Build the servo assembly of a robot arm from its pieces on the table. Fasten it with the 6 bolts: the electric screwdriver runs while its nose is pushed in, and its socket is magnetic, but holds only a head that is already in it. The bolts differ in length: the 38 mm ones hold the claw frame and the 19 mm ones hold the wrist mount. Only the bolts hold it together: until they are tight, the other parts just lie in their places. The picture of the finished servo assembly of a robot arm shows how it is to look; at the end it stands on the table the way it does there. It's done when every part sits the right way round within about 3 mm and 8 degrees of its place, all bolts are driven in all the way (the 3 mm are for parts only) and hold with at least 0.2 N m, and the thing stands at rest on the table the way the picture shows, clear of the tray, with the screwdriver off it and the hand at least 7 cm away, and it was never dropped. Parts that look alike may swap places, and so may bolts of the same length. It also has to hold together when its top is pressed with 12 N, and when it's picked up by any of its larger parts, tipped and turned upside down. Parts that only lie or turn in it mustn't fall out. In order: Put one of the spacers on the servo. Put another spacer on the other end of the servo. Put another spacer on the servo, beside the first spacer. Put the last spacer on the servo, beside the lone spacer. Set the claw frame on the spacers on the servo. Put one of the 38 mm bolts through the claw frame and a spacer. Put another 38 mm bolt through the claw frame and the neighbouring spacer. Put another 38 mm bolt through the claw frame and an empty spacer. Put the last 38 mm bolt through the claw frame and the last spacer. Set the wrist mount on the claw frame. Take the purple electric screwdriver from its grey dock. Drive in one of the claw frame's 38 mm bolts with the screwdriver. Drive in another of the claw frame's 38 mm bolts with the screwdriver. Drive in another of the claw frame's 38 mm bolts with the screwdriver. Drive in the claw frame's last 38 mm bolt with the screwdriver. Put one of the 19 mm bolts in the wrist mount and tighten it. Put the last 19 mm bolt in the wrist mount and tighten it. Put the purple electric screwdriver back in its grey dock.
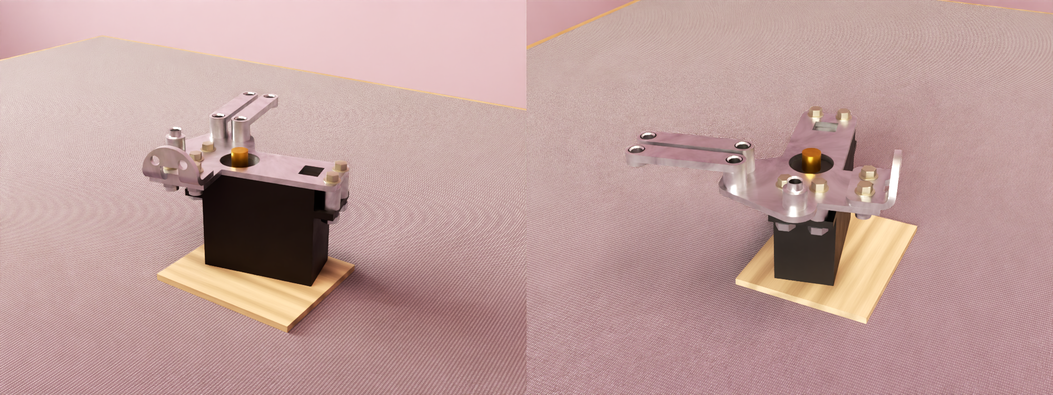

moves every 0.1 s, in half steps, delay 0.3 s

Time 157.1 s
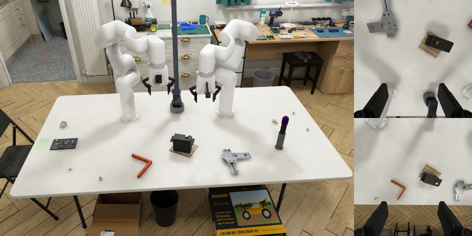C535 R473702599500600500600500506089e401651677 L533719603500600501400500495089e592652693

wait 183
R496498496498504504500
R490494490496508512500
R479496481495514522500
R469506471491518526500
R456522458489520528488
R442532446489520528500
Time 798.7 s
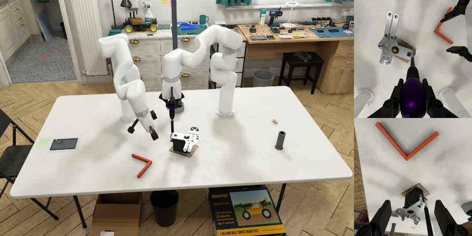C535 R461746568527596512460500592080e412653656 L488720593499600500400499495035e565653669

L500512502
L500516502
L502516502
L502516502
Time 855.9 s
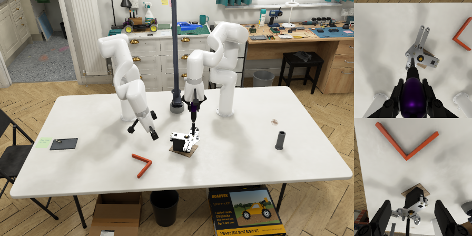C535 R461746568527596512460500592080e412653656 L517719585500600498400499495035e573651678

L498506500
L498510500
L500514500
L500514502
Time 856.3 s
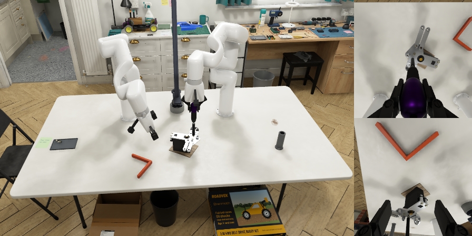C535 R461746568527596512460500592080e412653656 L517720585500600498400499495035e573651678

L500516502
L502518502502500498500
L504518500
L504518500
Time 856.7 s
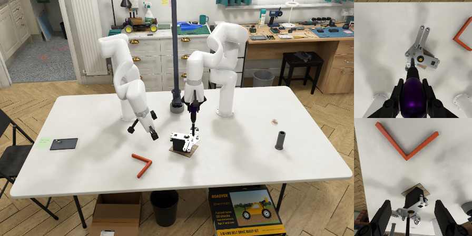C535 R461746568527596512460500592080e412653656 L516720585499600498400498496035e573651678

L500518504500500500500
hold
L500498500500500500500
L500498500
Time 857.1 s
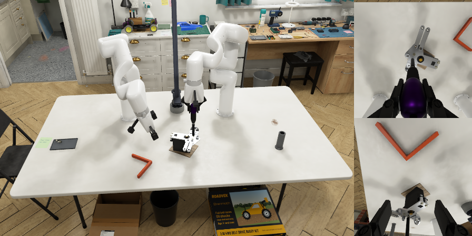C535 R461746568527596512460500592080e412653656 L516721585500600499400500495035e573651678

hold
hold
hold
hold
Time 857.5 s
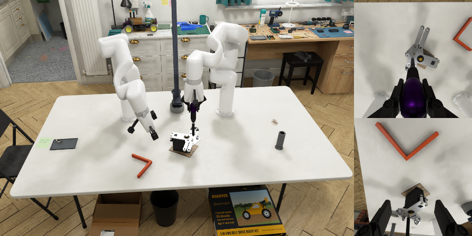C535 R461746568527596512460500592080e412653656 L516720585500600499400500495035e573651678

hold
L504504502
L506504500
L506502500
L506502500
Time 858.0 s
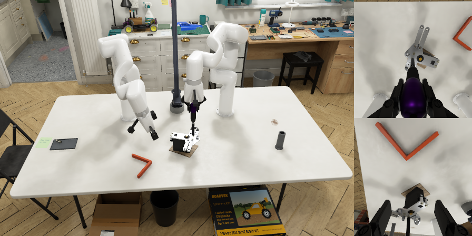C535 R461746568527596512460500592080e412653656 L516720585500600499400500496035e573651678

L504504502
L502504502
L500504502500500498500
L498504502
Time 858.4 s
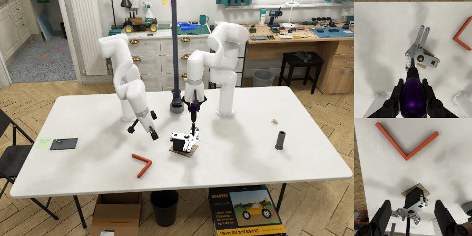C535 R461746568527596512460500592080e412653656 L517720585499600499400499496035e574651678

L496504500
L496502500
L496502498
L498502498
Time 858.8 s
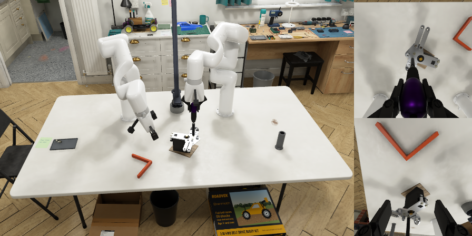C535 R461746568527596512460500592080e412653656 L517720586500600498400500495035e573651678

L500502496
L502502498
L504502498
hold
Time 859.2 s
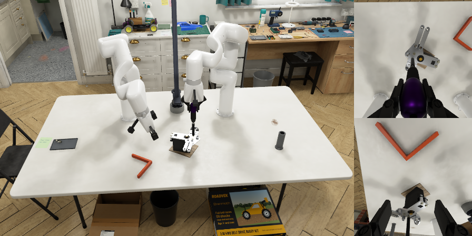C535 R461746568527596512460500592080e412653656 L516720585500600499400500496035e573651677

L504502500
hold
L504502502
hold
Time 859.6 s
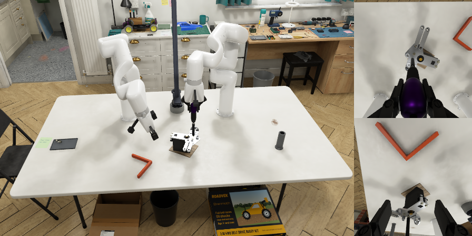C535 R461746568527596512460500592080e412653656 L517720585499600499400499496035e573651678

L502502502
L500502502
hold
L498502500
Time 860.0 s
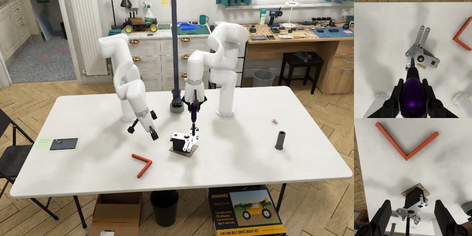C535 R461746568527596512460500592080e412653656 L517720585499600498400499496035e574651678

hold
hold
hold
hold
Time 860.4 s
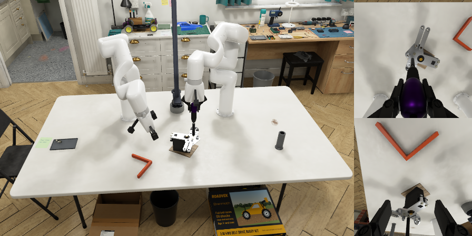C535 R461746568527596512460500592080e412653656 L517720585499600498400499495035e573651678

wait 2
L500504500
L498506500
L498508502
L500510502
L500514502
L500514502
L500516502
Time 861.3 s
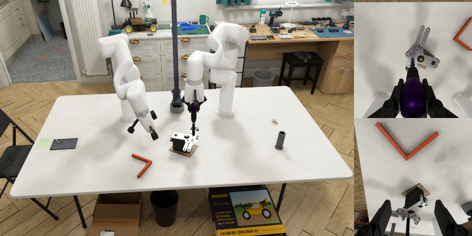C535 R461746568527596512460500592080e412653656 L517720585500600498400500495035e573651678

L500516502
hold
hold
L502508500
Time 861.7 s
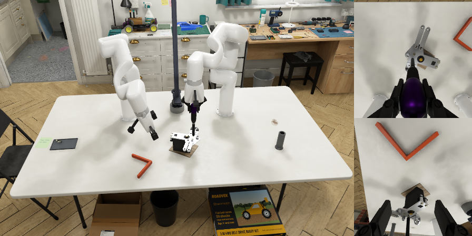C535 R461746568527596512460500592080e412653656 L517721585500600498400500495035e573651678

hold
L500508500
hold
hold
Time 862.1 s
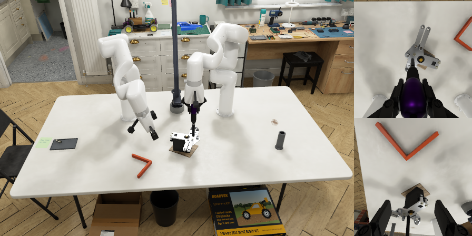C535 R461746568527596512460500592080e412653656 L517722585499600498400499496035e573651678

L498508502
hold
L500508500
L500510500
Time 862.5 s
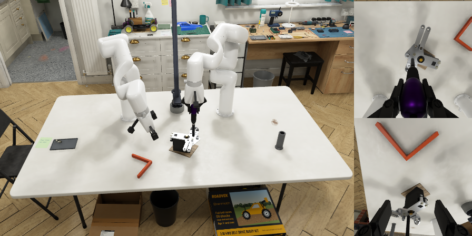C535 R461746568527596512460500592080e412653656 L517722585500600498400500495035e573651678

hold
hold
hold
L500510502
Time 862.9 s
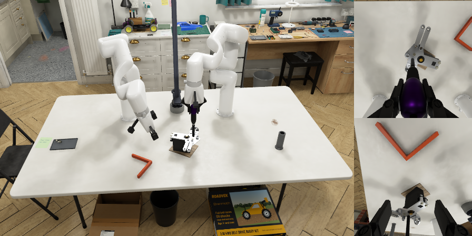C535 R461746568527596512460500592080e412653656 L517722585500600498400500495035e573651678

hold
hold
L500508502
hold
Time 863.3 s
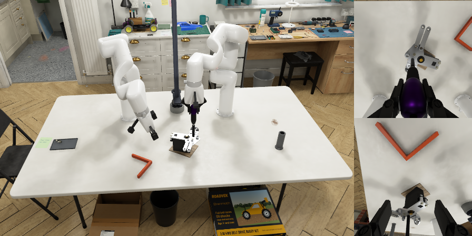C535 R461746568527596512460500592080e412653656 L517723585500600498400500495035e573651678

L500510502
hold
hold
hold
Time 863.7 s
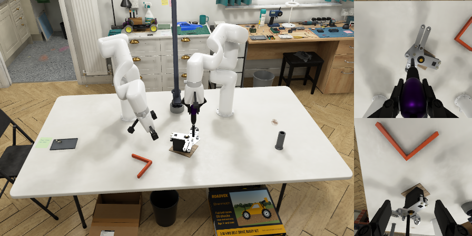C535 R461746568527596512460500592080e412653656 L517723585500600498400500495035e573651678

hold
L500510502
hold
L500510500
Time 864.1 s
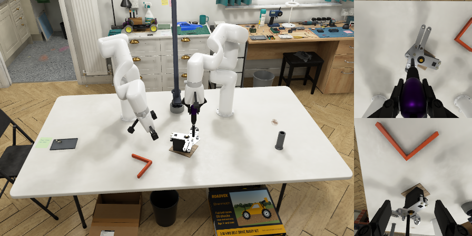C535 R461746568527596512460500592080e412653656 L517723585500600498400500495035e573651678

L500510500
hold
hold
hold
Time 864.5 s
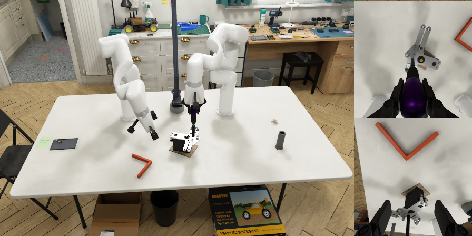C535 R461746568527596512460500592080e412653656 L517723585500600498400500495035e573651678

hold
hold
L500512500
hold
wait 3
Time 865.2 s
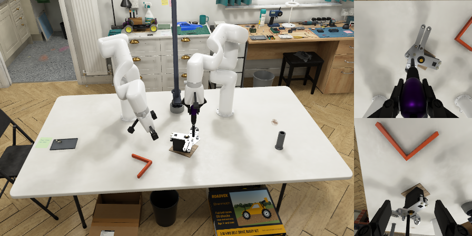C535 R461746568527596512460500592080e412653656 L517723585500600498400500495035e573651678

hold
L500510502
L498506502500500498500
L498502502
L498502502500500498500
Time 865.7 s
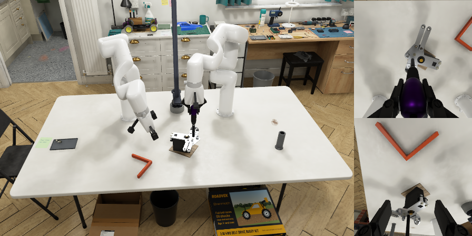C535 R461746568527596512460500592080e412653656 L517723585500600498400500495035e573651678

L500496502
L500482502
L502474502
L500472500
